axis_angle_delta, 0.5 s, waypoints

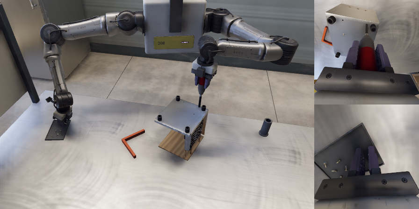R 260 -623 21, -13 -31 -94, -92 39 0, 12. L 390 95 330, 0 0 -100, 59 81 0, 34. Base. Camera 1281 -154 960, -77 4 -64, 6 100 -1

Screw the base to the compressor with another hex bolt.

right position: 0.0 0.0 -0.2; rotation: -0.91 0.36 -0.21 0.1
left position: 0.1 -0.1 -0.3; rotation: -0.55 -0.83 0.08 0.4; gripper: 0.0
base: 0.0 0.0 0.0
